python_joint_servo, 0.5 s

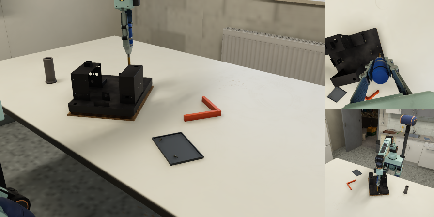R joints 0 47 7 61 -6 71 -115, 659 47 194, 0 0 -100, 84 54 0, 36. Torso joints 320. Base. Camera -203 -953 514, 66 62 -42, 69 -73 0
arm.servo_j([-0.007, 0.829, 0.131, 1.073, -0.103, 1.247, -2.015])
arm.gripper.move(0.036)
torso.move(0.320)
base.move(0.000, 0.000, 0.000)

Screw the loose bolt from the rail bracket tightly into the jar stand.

arm.servo_j([-0.011, 0.816, 0.127, 1.058, -0.098, 1.274, -1.990])
arm.gripper.move(0.001)
